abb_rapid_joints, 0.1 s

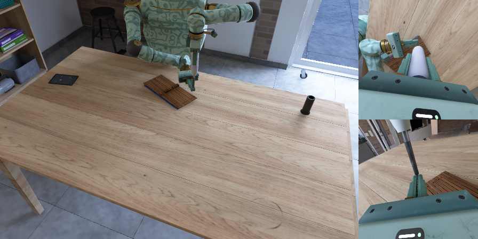R joints 87 -10 -117 96 23 -105 -37, 495 175 65, 90 39 -20, 40 -92 0, 1. L joints 132 40 -102 102 148 -111 11, 507 180 246, -1 -1 -100, 100 8 -1, 36. Torso joints 206. Base. Camera 1688 298 948, -72 -12 -68, -17 99 1
T_ROB_R: MoveAbsJ [86.8,-10.2,-117.2,96.0,23.2,-104.8,-36.8], vmax, fine, tool0;
T_ROB_R: g_MoveTo 1.3;
T_ROB_L: MoveAbsJ [132.0,39.5,-102.2,102.2,148.1,-111.2,10.9], vmax, fine, tool0;
T_ROB_L: g_MoveTo 36.0;
Set_torso [206.3];
Set_base [0.0,0.0,0.0];

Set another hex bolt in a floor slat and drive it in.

T_ROB_R: MoveAbsJ [86.8,-10.2,-117.2,96.1,23.1,-104.8,-36.8], vmax, fine, tool0;
T_ROB_R: g_MoveTo 0.0;
T_ROB_L: MoveAbsJ [130.4,39.8,-99.8,102.7,147.8,-113.3,3.4], vmax, fine, tool0;
T_ROB_L: g_MoveTo 26.0;
Set_base [0.0,-0.1,0.0];
